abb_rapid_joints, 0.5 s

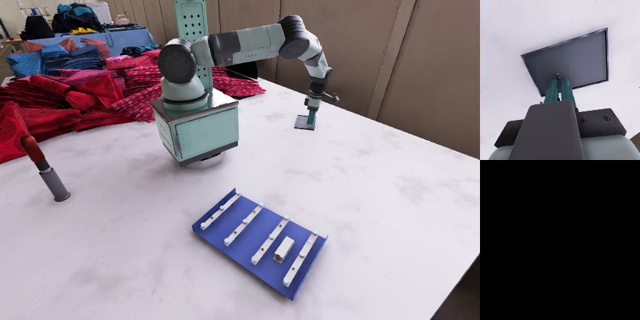R joints -61 78 41 67 131 -54 76, 74 560 26, -5 -3 -100, -54 84 0, 10. Camera 772 -308 553, -69 44 -58, 56 83 -3
MoveAbsJ [-61.4,78.4,40.9,66.9,130.7,-53.5,75.5], vmax, fine, tool0;
g_MoveTo 10.0;

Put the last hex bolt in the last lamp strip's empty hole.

MoveAbsJ [-61.5,79.4,40.7,66.4,130.4,-53.0,75.5], vmax, fine, tool0;
